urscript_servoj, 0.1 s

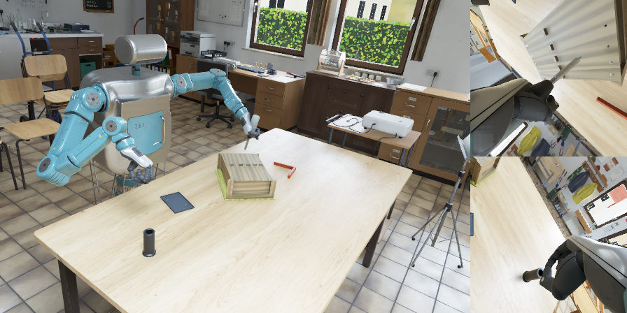R joints 29 44 -7 136 42 -101 15, 442 -287 219, 7 -15 -99, 95 31 1, 0, tips 18 40 106, 20 50 107, 7 44 66. L joints 39 93 -43 130 36 -47 -33, 486 446 244, 64 65 -40, -46 75 47, 0, tips 35 -64 102, 19 -35 72, 5 -35 71. Torso joints 290. Base. Camera 1308 -997 841, -51 76 -40, 80 59 10
servoj([0.5022, 0.7594, -0.1227, 2.3703, 0.7299, -1.7636, 0.2682]) # right
rq_move(255) # right
set_thumb([0.018, 0.040, 0.106]) # right
set_index([0.020, 0.050, 0.107]) # right
set_middle([0.007, 0.044, 0.066]) # right
servoj([0.6889, 1.6215, -0.7544, 2.2673, 0.6221, -0.8236, -0.5701]) # left
rq_move(255) # left
set_thumb([0.035, -0.064, 0.102]) # left
set_index([0.019, -0.035, 0.072]) # left
set_middle([0.005, -0.035, 0.071]) # left
set_torso([0.290])
set_base([0.000, 0.000, 0.0000])

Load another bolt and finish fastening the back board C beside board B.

servoj([0.4295, 0.8170, -0.0078, 2.3607, 0.7842, -1.7648, 0.4504]) # right
set_thumb([0.018, 0.042, 0.105]) # right
set_index([0.020, 0.048, 0.106]) # right
servoj([0.6593, 1.7367, -0.8345, 2.2716, 0.5458, -0.7320, -0.4419]) # left
set_thumb([0.032, -0.069, 0.099]) # left
set_index([0.022, -0.045, 0.056]) # left
set_middle([0.006, -0.043, 0.054]) # left
set_torso([0.289])
set_base([0.000, 0.000, -0.0001])
